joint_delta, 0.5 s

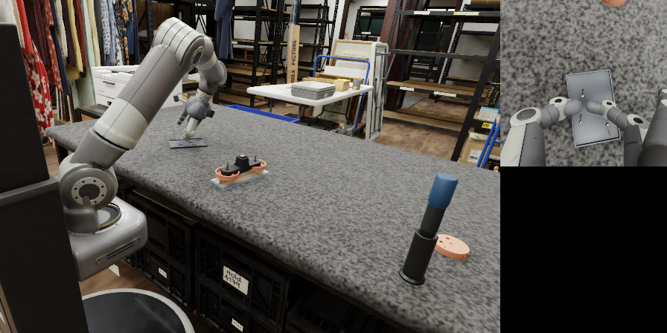R joints 24 34 52 90 -30 88 -48, 547 209 35, -26 31 -92, 68 73 5, 5, tips 0 -15 157, 30 125 157, 0 13 160, -30 123 159. Torso joints 461. Base. Camera -236 -680 427, 75 53 -40, 60 -80 7

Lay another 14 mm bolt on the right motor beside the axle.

R495500502522509472513501t500500500m500500500r500502498
